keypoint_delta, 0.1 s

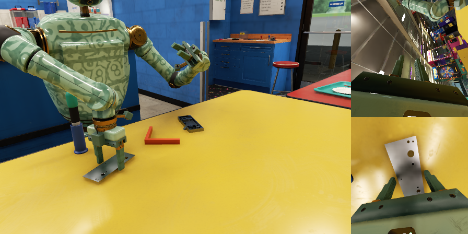R -215 391 664, -1 100 0, 88 1 -47, 76. L 6 80 946, -49 -33 -81, 51 64 -57, 29. Base. Camera 411, -1 35 94, 100 3 0

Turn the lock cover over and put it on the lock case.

R500504500501500499501499499 L500500500501500500500500500
